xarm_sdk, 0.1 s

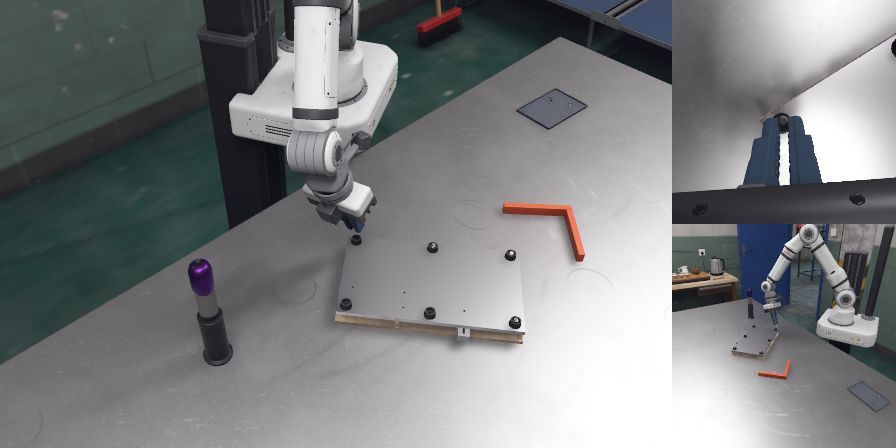R 229 -368 842, 20 33 -92, 95 -29 10, 6. Base. Camera 449 -1152 1651, -22 67 -71, 95 31 0
arm.set_servo_cartesian([228.6, -368.2, 841.7, 173.7, -21.7, 75.6])
arm.set_gripper_position(50)
base.move(0.0, 0.0, 0.0)

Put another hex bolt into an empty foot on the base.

arm.set_servo_cartesian([228.9, -368.6, 839.0, 173.8, -21.7, 76.0])
arm.set_gripper_position(45)
